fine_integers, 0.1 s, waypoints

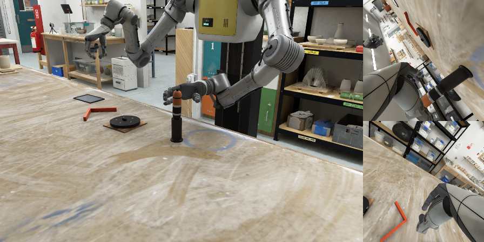R 565 -332 253, 0 0 -100, 96 -26 0, 3, tips 17 37 122, 19 65 124, 7 47 80, -11 43 71. L 522 146 139, 90 44 -5, -44 90 5, 104, tips 9 10 133, 25 -113 135, 6 -112 135, -11 -113 132. Base. Camera 1307 857 457, -69 -63 -35, -67 74 1
56535,-33189,25304,-24967,-19062,18,298,1742,3697,12231,1872,6507,12403,698,4723,8019,-1084,4343,7125,52201,14601,13869,-3309,15977,3865,10370,881,983,13277,2481,-11261,13475,626,-11234,13544,-1127,-11323,13162,0,0,0

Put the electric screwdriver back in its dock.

done
